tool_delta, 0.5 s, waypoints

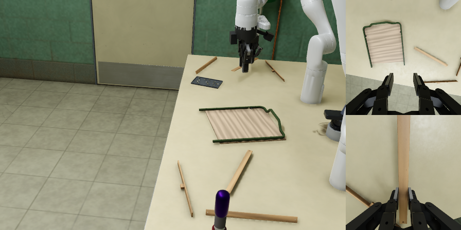R 453 807 2143, 3 100 -5, -80 5 60, 18. L 270 535 1371, 7 100 6, 6 6 -100, 43. Camera 884, 1 48 88, 100 -3 0

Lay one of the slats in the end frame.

R666418468545527527482 L497488530525525441483
